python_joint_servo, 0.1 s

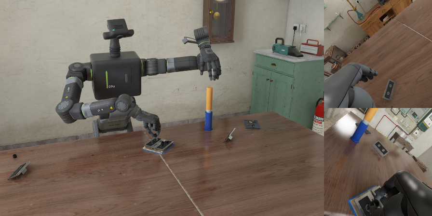R joints 74 17 -67 88 72 -55 -10, 532 98 53, 7 20 -98, 31 93 21, 3, tips 16 35 124, 16 60 125, 6 45 63, -10 43 56, -22 42 51. L joints 110 72 -60 102 82 -96 29, 485 395 312, 0 -1 -100, -100 -3 0, 96, tips 15 12 123, 21 -106 124, 4 -106 125, -13 -107 122, -28 -104 102. Torso joints 180. Base. Camera 1865 -276 671, -90 28 -33, 30 95 -2
right.servo_j([1.295, 0.292, -1.161, 1.535, 1.265, -0.955, -0.182])
right.gripper.move(0.003)
right.move_thumb(0.016, 0.035, 0.124)
right.move_index(0.016, 0.060, 0.125)
right.move_middle(0.006, 0.045, 0.063)
right.move_ring(-0.010, 0.043, 0.056)
right.move_little(-0.022, 0.042, 0.051)
left.servo_j([1.919, 1.252, -1.055, 1.781, 1.432, -1.674, 0.512])
left.gripper.move(0.096)
left.move_thumb(0.015, 0.012, 0.123)
left.move_index(0.021, -0.106, 0.124)
left.move_middle(0.004, -0.106, 0.125)
left.move_ring(-0.013, -0.107, 0.122)
left.move_little(-0.028, -0.104, 0.102)
torso.move(0.180)
base.move(0.000, 0.000, 0.000)

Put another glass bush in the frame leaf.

right.servo_j([1.289, 0.293, -1.162, 1.527, 1.265, -0.949, -0.192])
right.gripper.move(0.000)
right.move_thumb(0.016, 0.045, 0.121)
right.move_index(0.017, 0.049, 0.122)
right.move_middle(0.006, 0.044, 0.063)
right.move_little(-0.021, 0.041, 0.052)
